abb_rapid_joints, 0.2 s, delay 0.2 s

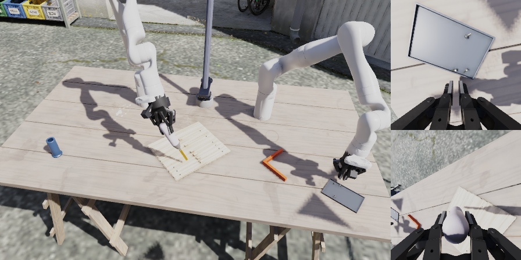R joints 1 18 -28 112 -1 27 135, 491 -95 224, 32 31 -89, -28 -87 -40, 35. L joints -49 48 -17 88 17 48 37, 467 662 51, -1 0 -100, -20 -98 0, 10. Camera 1323 159 1017, -72 -12 -68, -16 99 0
T_ROB_R: MoveAbsJ [0.6,17.6,-27.5,111.6,-0.7,27.5,135.2], vmax, fine, tool0;
T_ROB_R: g_MoveTo 35.1;
T_ROB_L: MoveAbsJ [-49.4,47.6,-17.2,87.7,17.4,47.6,37.1], vmax, fine, tool0;
T_ROB_L: g_MoveTo 10.0;

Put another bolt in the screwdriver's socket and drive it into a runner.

T_ROB_R: MoveAbsJ [27.1,17.7,-7.4,106.3,-4.9,34.3,114.3], vmax, fine, tool0;
T_ROB_R: g_MoveTo 25.4;
T_ROB_L: MoveAbsJ [-49.4,47.6,-17.2,87.7,17.4,47.7,37.1], vmax, fine, tool0;
